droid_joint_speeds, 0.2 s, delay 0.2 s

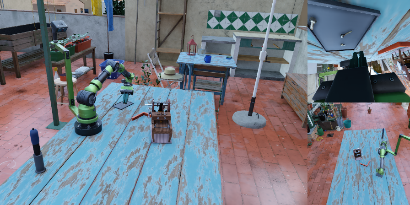R joints -29 60 7 65 -61 127 -52, 358 180 47, -49 -54 -69, 72 -69 3, 6. Camera -461 -1364 811, 53 75 -40, 83 -56 4

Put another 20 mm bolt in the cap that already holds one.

[0.23, -0.84, -0.08, 0.98, 0.29, -1.03, 1.15, 1.00]
